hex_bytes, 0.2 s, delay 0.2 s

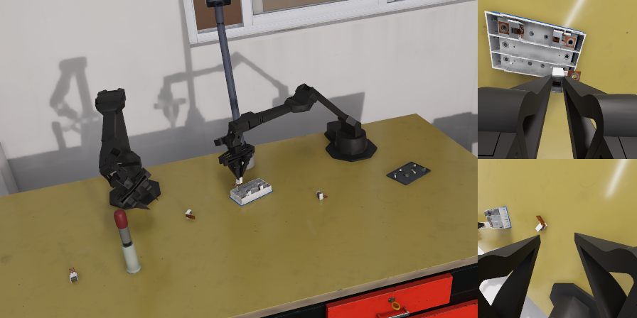R -406 967 1474, 52 84 17, -72 54 -44, 40. L -102 1005 1664, -4 100 -2, -75 -4 -66, 11. Camera 1095, -5 49 87, 99 10 0

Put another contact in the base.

84AA167506B27F483C7087F17F680081080584DFAE
